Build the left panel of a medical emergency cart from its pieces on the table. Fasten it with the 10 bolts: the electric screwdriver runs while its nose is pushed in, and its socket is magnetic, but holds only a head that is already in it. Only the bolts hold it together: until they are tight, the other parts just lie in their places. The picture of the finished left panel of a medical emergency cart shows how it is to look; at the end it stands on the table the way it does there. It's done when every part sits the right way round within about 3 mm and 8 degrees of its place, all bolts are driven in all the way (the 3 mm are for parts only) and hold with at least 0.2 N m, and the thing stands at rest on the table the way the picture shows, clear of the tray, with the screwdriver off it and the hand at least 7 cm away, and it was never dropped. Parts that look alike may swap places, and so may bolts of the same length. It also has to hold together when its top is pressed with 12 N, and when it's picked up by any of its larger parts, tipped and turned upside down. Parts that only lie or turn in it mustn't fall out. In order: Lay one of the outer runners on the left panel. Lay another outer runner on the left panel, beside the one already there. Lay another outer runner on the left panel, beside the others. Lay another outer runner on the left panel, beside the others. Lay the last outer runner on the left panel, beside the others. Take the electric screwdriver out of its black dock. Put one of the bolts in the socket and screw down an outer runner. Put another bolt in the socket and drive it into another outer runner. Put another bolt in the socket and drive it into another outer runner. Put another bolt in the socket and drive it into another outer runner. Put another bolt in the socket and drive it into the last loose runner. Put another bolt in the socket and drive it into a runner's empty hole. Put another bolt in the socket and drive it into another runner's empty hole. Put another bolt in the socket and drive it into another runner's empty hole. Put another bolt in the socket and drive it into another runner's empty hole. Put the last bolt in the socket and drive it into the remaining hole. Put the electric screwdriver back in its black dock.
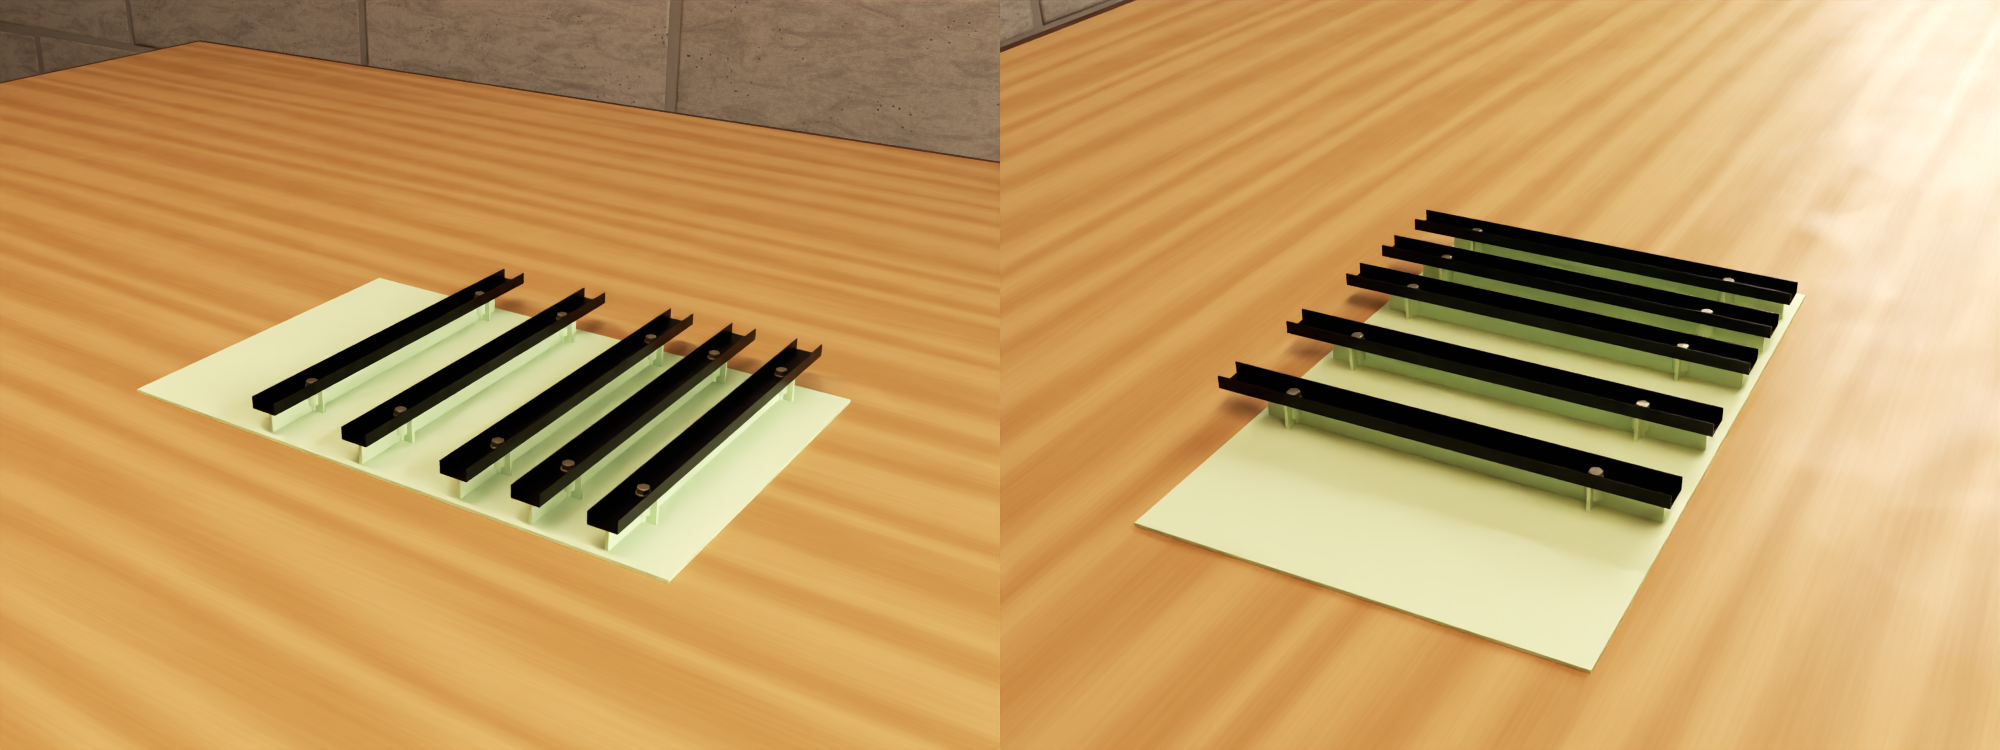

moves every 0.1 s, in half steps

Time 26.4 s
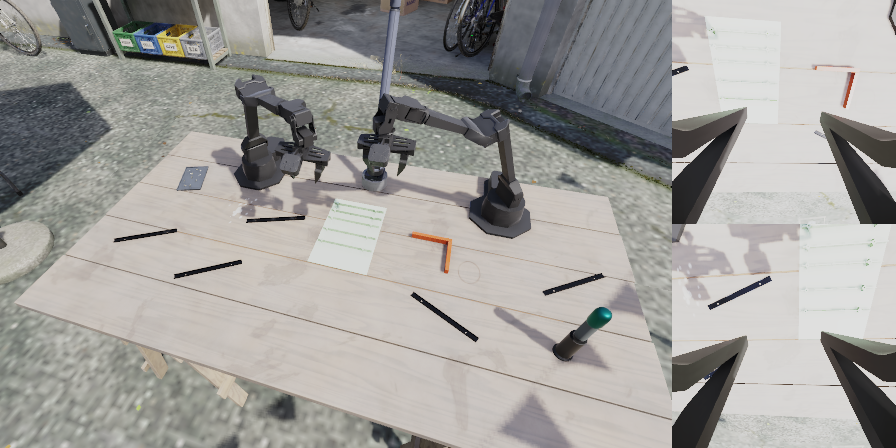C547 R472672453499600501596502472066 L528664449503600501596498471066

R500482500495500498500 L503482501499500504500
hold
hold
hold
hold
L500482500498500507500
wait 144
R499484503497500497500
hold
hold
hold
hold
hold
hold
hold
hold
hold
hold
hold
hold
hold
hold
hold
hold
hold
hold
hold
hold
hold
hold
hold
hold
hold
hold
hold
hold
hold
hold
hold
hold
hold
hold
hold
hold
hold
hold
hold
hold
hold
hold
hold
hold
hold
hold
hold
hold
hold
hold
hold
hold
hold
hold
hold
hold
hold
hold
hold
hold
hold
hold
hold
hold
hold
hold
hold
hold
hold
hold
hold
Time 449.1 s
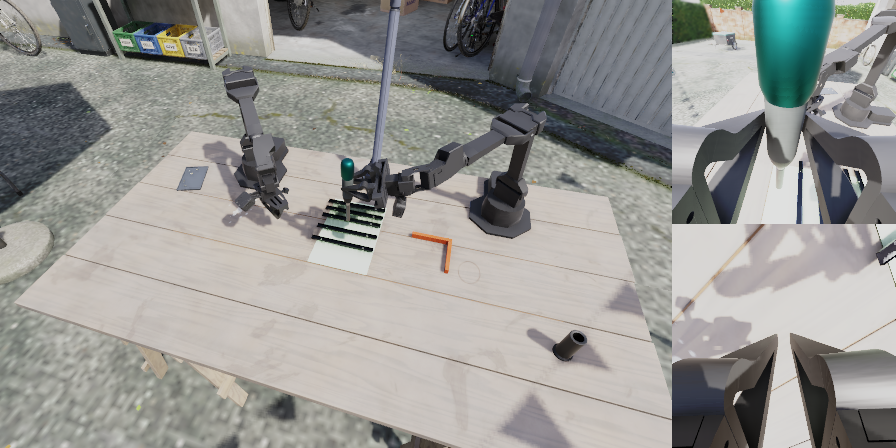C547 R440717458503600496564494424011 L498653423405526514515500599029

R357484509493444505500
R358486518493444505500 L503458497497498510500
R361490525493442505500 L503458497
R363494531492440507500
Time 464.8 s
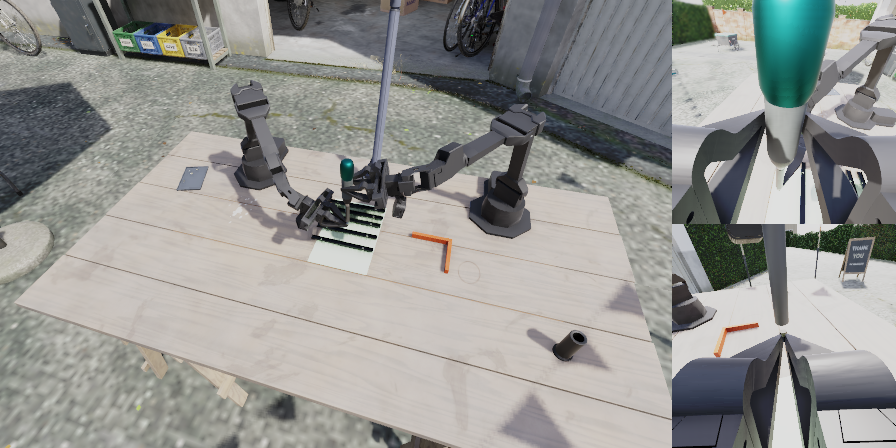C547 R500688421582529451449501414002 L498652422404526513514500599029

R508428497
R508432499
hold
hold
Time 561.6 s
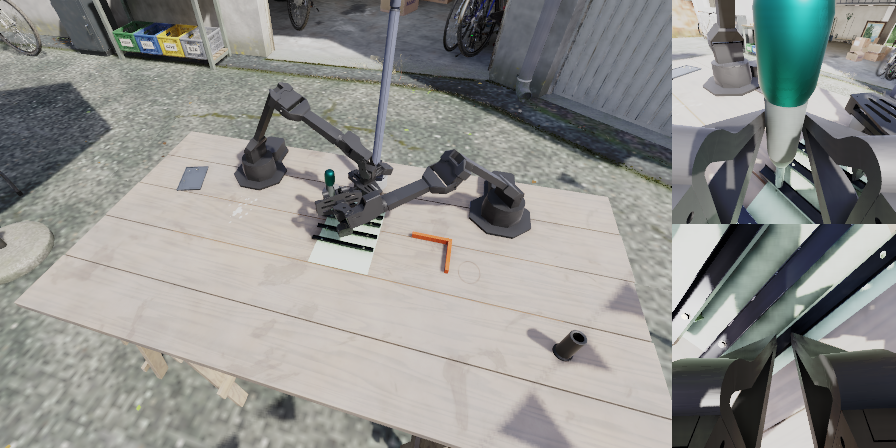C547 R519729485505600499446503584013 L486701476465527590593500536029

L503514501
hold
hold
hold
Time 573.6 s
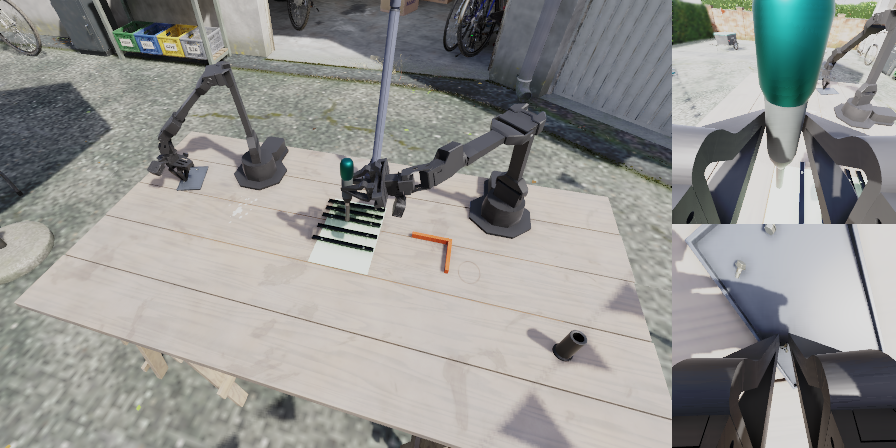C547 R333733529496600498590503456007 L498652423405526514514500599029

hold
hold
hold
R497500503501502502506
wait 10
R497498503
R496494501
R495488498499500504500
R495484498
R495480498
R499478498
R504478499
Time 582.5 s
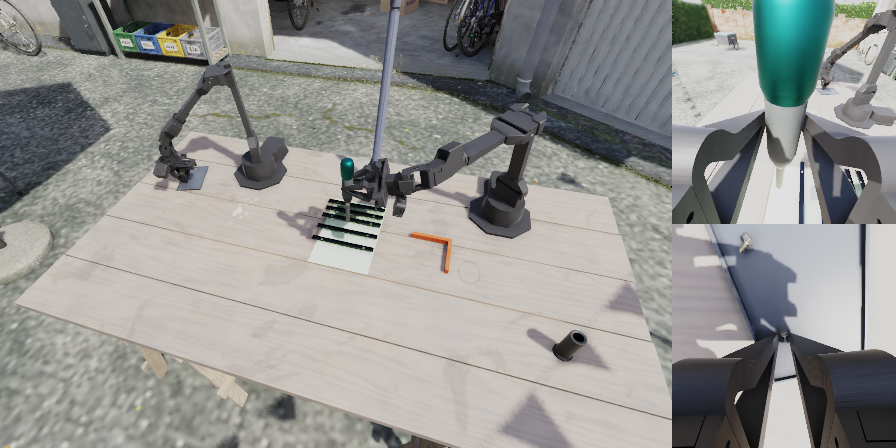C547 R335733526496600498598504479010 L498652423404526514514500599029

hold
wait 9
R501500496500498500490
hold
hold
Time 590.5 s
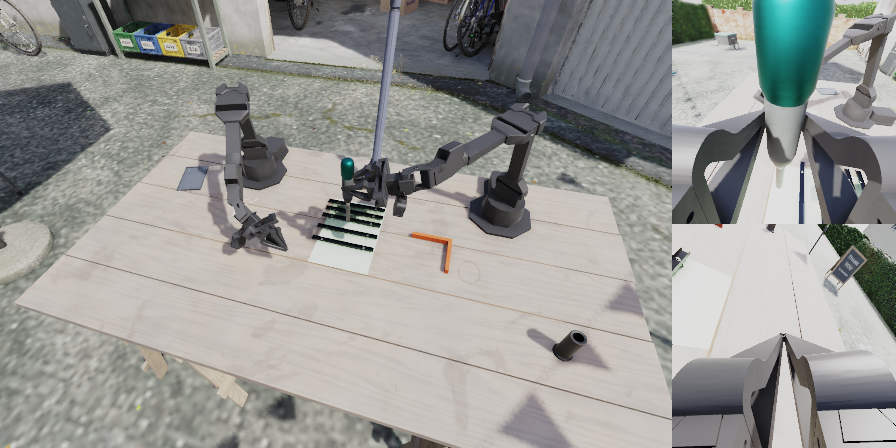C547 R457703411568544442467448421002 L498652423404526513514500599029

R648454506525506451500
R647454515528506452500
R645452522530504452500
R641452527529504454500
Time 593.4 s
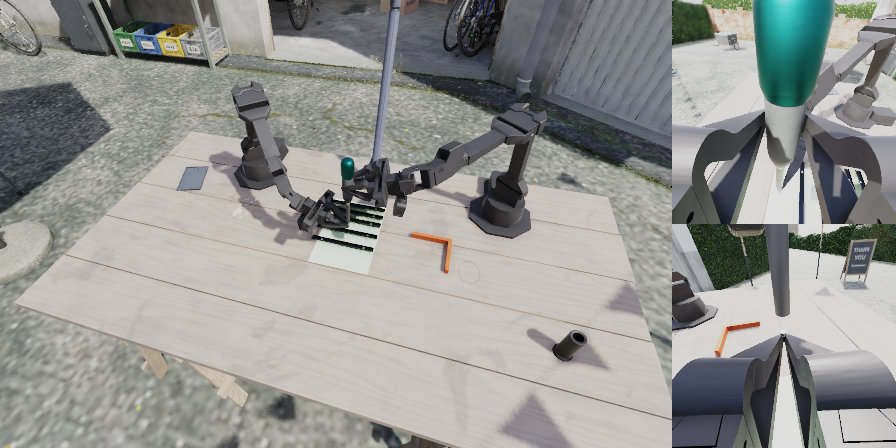C547 R501691422583528452450501413002 L498652423404526513514500599029

R503448497
R500448494
R499442492
R497432492491502493500
R495424493
R495424493489502491500
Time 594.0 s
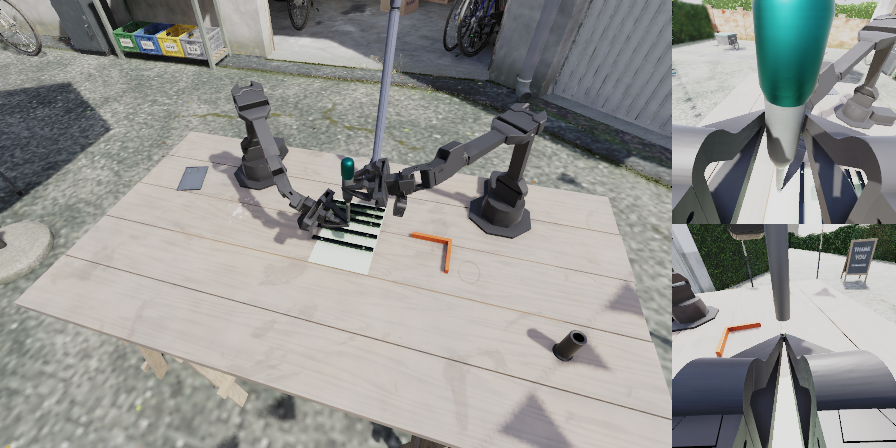C547 R501689422583528452450502414002 L498652423404526513514500599029

R495426493
R495430493
R498432494
hold
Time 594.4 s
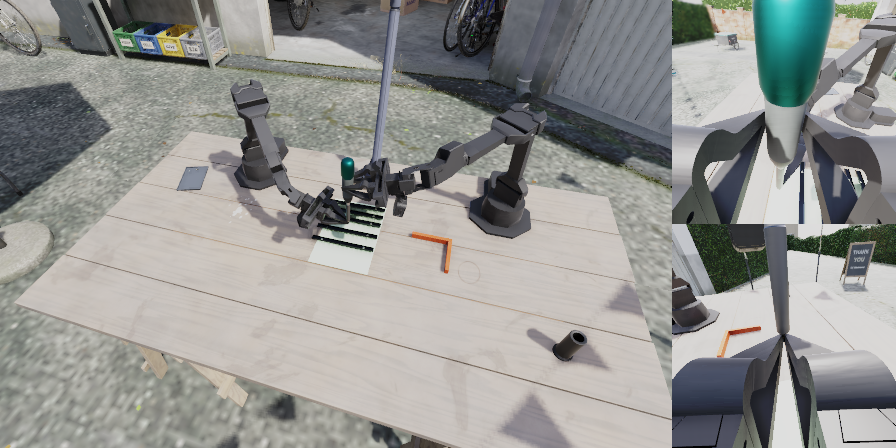C547 R500686422583527452450501414002 L498652423404526513514500599029

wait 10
R499446496 L508454504499498509500
R497452499492500494500 L506464500498498507500
R496454501494500494500 L504474499499498504500
R496450501 L504480499
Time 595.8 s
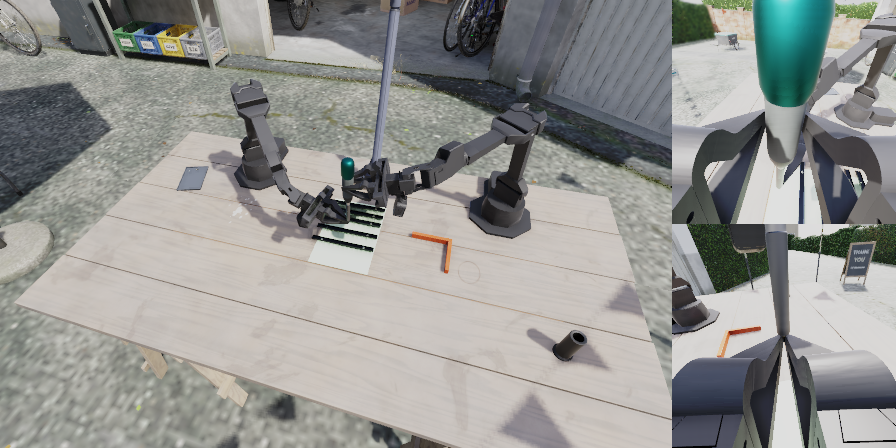C547 R500686422583527452450501413002 L498652423404526513514500599029

R496446499491500493500 L503484497499498503500
R496438495489500491500 L503486497
R497440492 L503482497
R499450492491502493500 L502476495498500505500
R499456492493500492500 L502474495496502506500
R501454491493496492500 L501476497496504506500
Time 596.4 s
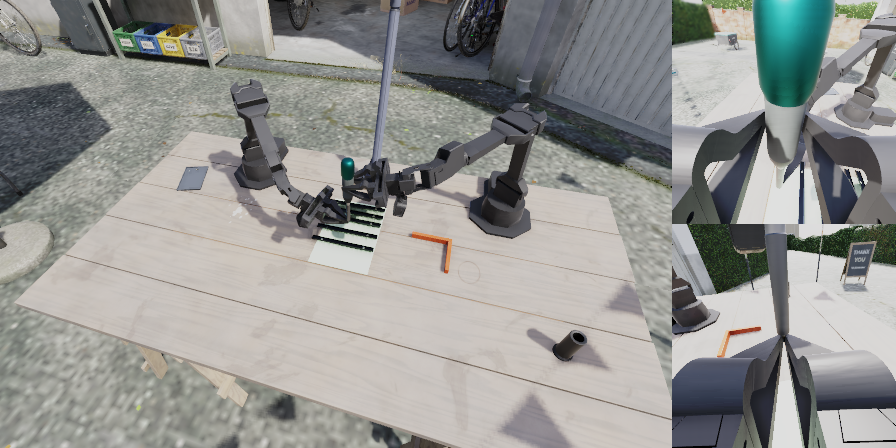C547 R500686422584527452450501413002 L498652423404526514514500599029

R501454491493490492500 L499476498496510506500
R503454490493486492500 L499476498496514506500
R503452490491482493500 L499476498498520505500
R506452492491478493500 L502476499498522505500
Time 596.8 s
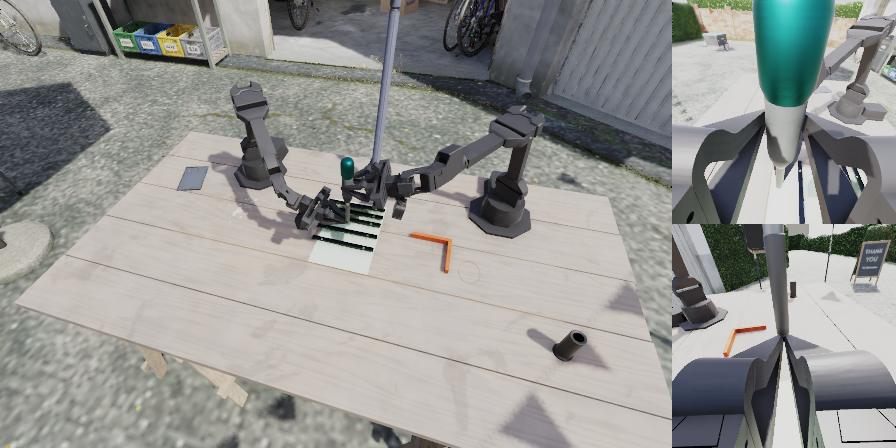C547 R500686421587527459457502410001 L498652423406526521522500597029

R506452492491476493500 L502476499498522505500
R506454492491476493500 L503478501496522506500
R504454492491476493500 L503478501497522503500
R504454492491478493500 L503478501497524503500
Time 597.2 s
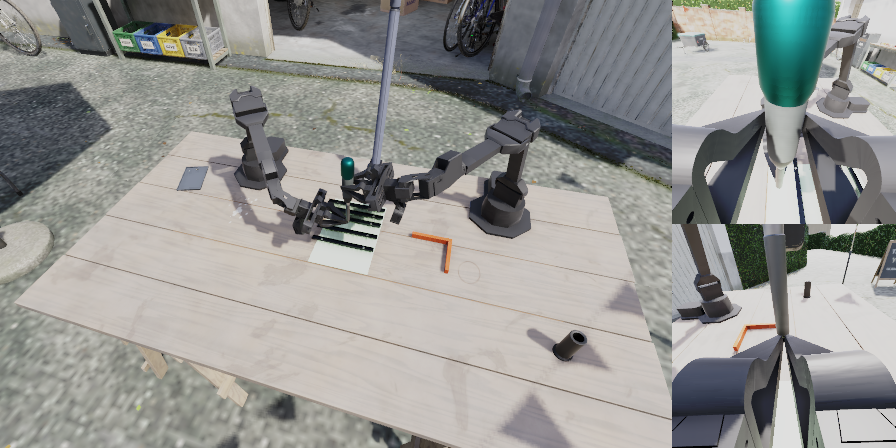C547 R501685421592526471469501405001 L498652424409526533534501594029

R504454492492478494500 L503478501499524503500
R504456492492478494500 L504478499499522504500
R504456492492478494500 L504478499499522504500
R502456493491476493500 L504478501499522504500
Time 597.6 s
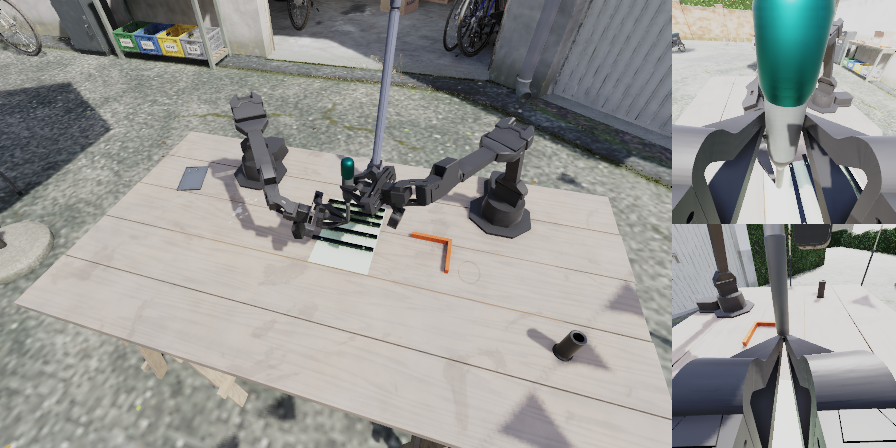C547 R501685421595526482482501402002 L498652424414526545546500589029

R502456493491476493500 L504476501499522504500
R502456493491476493500 L504476501499522504500
R502456493491478493500 L503476501498522505500
R502456493492478494500 L504476501498524505500
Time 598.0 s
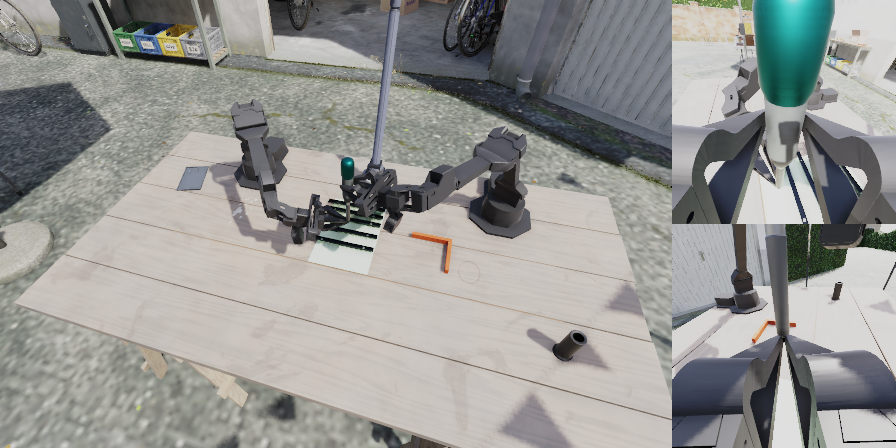C547 R501685421597525495495500400002 L498652424421526555557500582029

R502456495492478494500 L505476502498524505500
R503456497494478494500 L505476502498524505500
R503460497494480494500 L506476504498522505500
R501460496494482494500 L505476502498518505500
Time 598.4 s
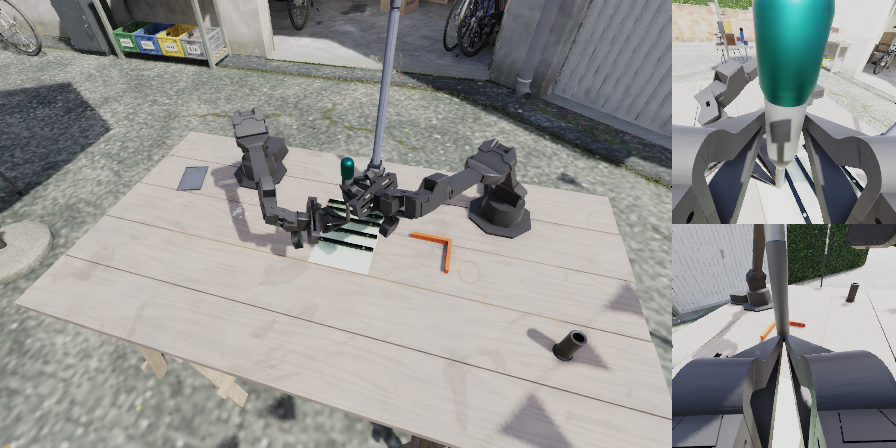C547 R502684421597525507507500400002 L499652425429526565567500574029

R502456499492488494500 L508472506498512505500
R503446503489494493500 L510464509496506508500
R504440505489500493500 L512460511494500508500
R501442504489504493500 L510462509496496508500
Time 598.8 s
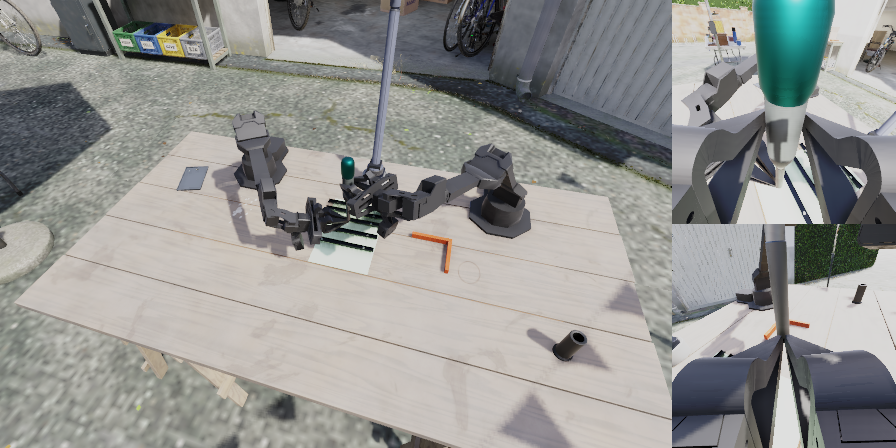C547 R502684422596525510511499401001 L499652425431526567570500572029

R501446502491504493500
R499452503492504494500 L509458507496496508500
R498456501 L509454507497498510500
R498454501492502494500
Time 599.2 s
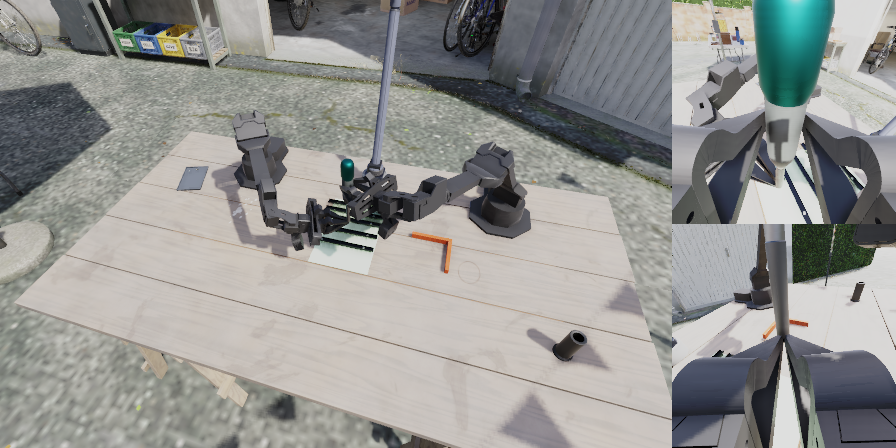C547 R502685421596525509509500400001 L499653425430526566568499573029

hold
hold
hold
hold
hold
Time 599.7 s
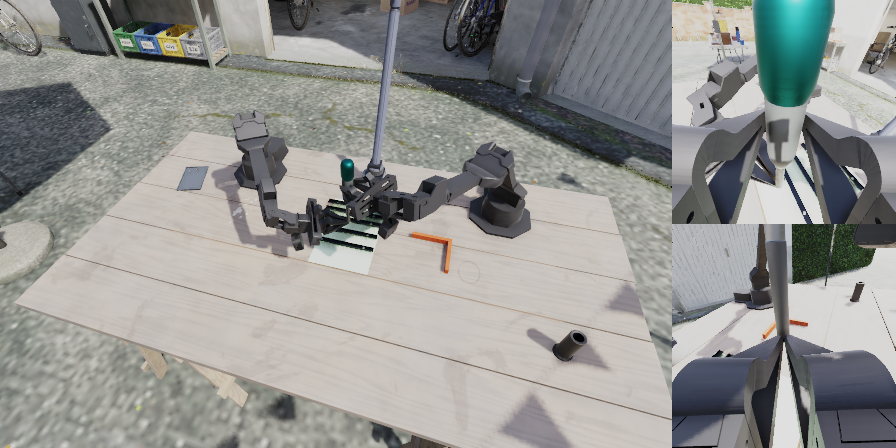C547 R502685421596525509509500400001 L499653425430526566568499573029

hold
hold
hold
hold
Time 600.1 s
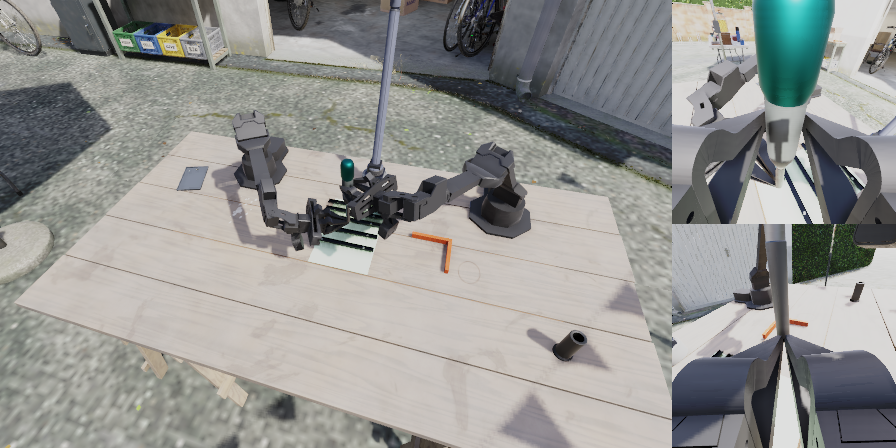C547 R502685421596525509509500400001 L499653425430526566568499573029

R498452501492502494514
R498452501492502494512
hold
hold
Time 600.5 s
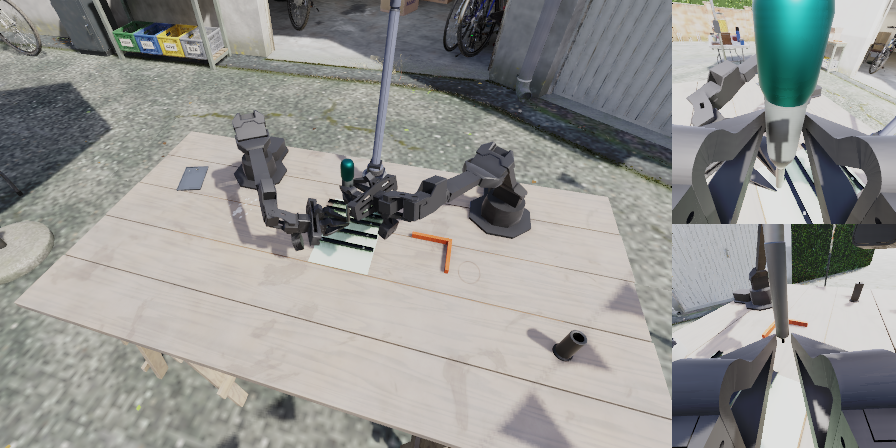C547 R502685421596525508509500400013 L499653425430526566568499573029

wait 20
R499454503
hold
hold
hold
hold
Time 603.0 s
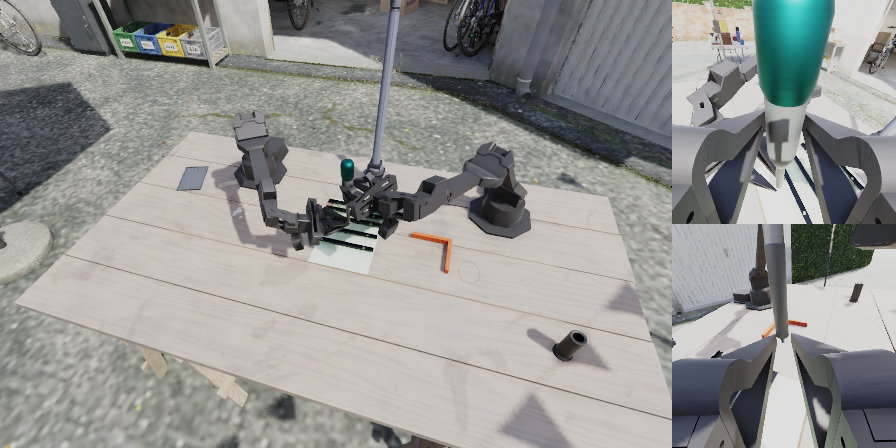C547 R502685421596525508509500400013 L499653425430526566568499573029

hold
hold
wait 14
R497454503
R490454501
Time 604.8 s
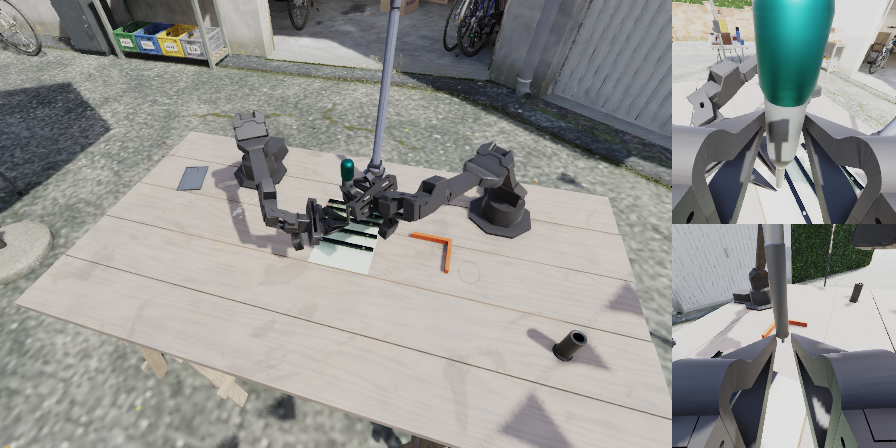C547 R502685421596525508508500400013 L499653425430526566568499573029

R481454500490500495500
R472460504486498496500
R465470510479494501500
R472484529467486507500
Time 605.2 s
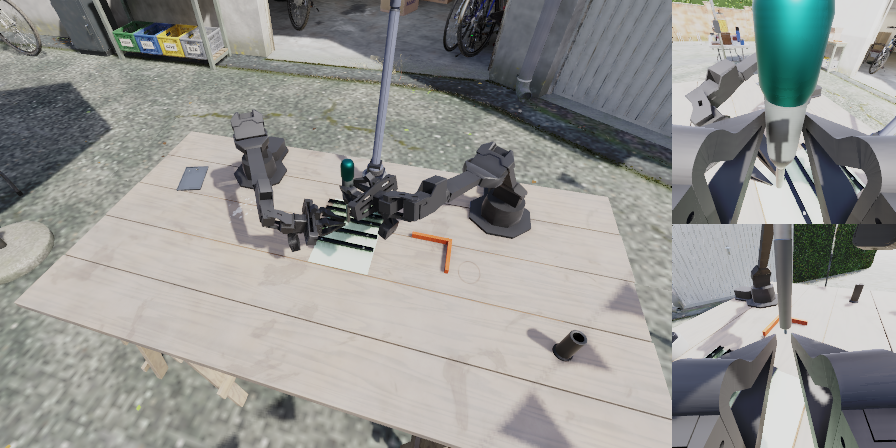C547 R499686422596526509511496401013 L499653425430526566568499573029

R488496551451474513500
R509508580433460519500
R525516603419448522500
R534524622410434523500
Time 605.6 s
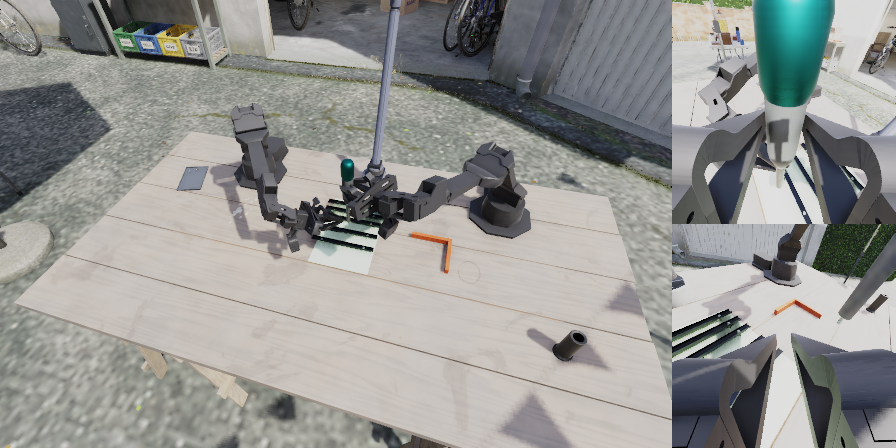C547 R499693432589542517533466412013 L499653425430526566568499573029

R534528628406426522500
R521530626407420520500 L510446511
R507530623408416517500 L510444511
R495528614411410512500 L508452510
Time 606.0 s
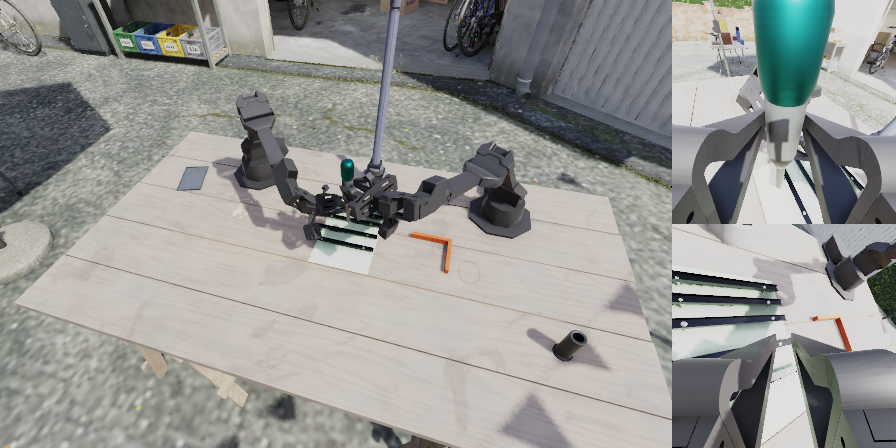C547 R502703452572563529569439461013 L499653425430526566568499573029

R492528604415406511500 L505462507
R494530587420402509500 L503464509497502510500
R503532571424400507500 L498468513
R515526554427396504500 L490480527497508510500
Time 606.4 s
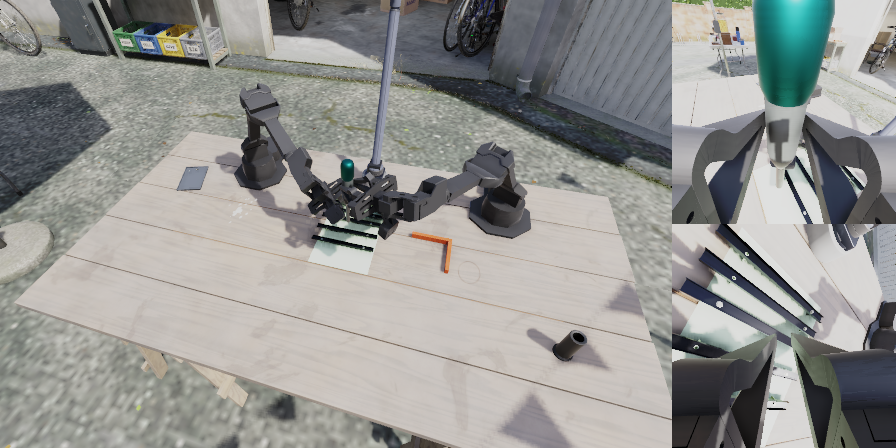C547 R502712466550580532575441530013 L498653425430526566568499573029

R525518542431394503500 L481494543497512510500
R534512531433392502500 L466512567497520510500
R543510519435390501500 L454524586498524511500
R545512514439390502500 L444538602498528511500
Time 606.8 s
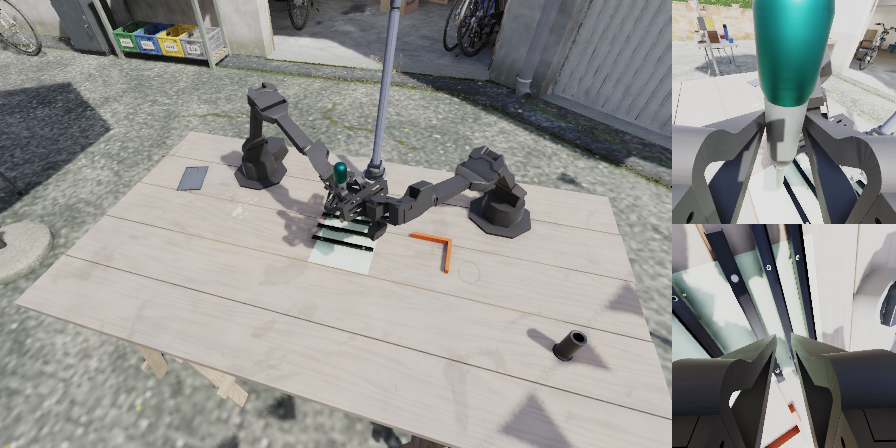C547 R505717472529592526540463584013 L493661432436527572574500567029

R548508511442390503500 L443544611498530511500
R552502509444388504500 L446548614500530511500
R553498507447390506500 L455550613500530511500
R553500507451400506500 L463548606500528511500
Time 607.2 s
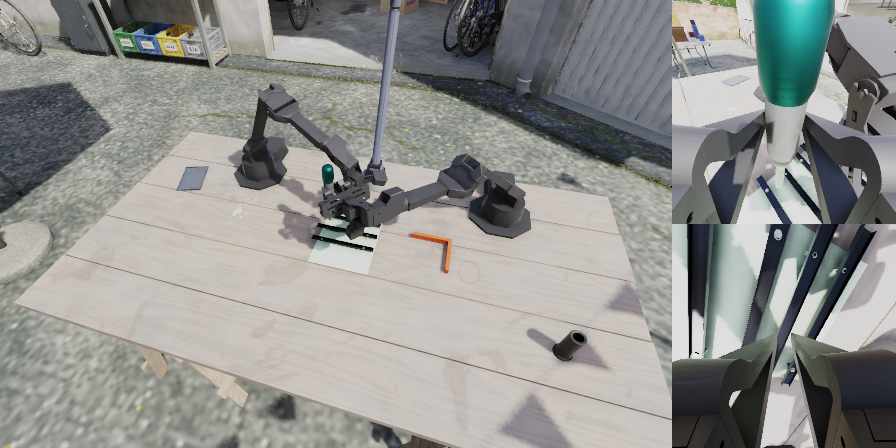C547 R512720475512598512481490598013 L485675449448526581584500554029

R548502504460414506500 L472546596500524511500
R537510502470436504500 L481538579501520508500
R523516500480456503500 L487528560501514508500
R514514497487474500500 L493516536
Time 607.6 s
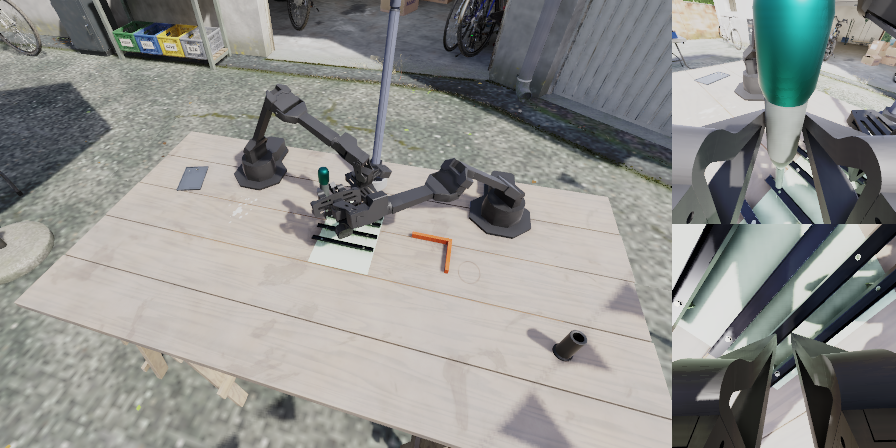C547 R516724476506600501449502586013 L481687461457527586589500545029

R509510497 L498498520
L499486509
L499476504
R504494501
